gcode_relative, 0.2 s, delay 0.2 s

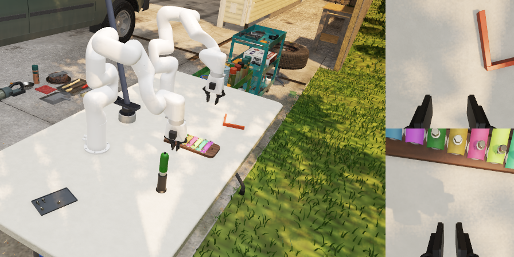R 410 -159 68, 0 15 -99, 98 17 3, 15. L 390 301 150, 0 0 -100, 100 4 0, 45. Camera 1058 -1475 1010, -35 80 -49, 88 46 12

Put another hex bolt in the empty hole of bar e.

T1 G91 G1 X-14.9 Y-44.4 Z-0.5 A3.7 B1.0 C1.6 S15.0
